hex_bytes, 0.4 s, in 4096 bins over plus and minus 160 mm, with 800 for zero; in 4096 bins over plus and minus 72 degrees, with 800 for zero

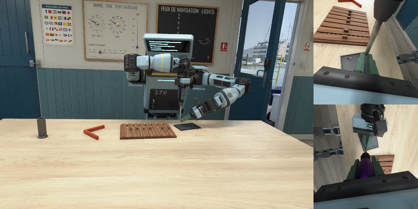R 162 239 1224, 0 100 0, 35 0 -94, 34. L 177 387 1225, -85 52 2, 3 0 100, 10. Base. Camera 1194, 1 23 97, 100 -4 0

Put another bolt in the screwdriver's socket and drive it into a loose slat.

800800800800800800FFF7FC7FB7D8800800800E95800800800
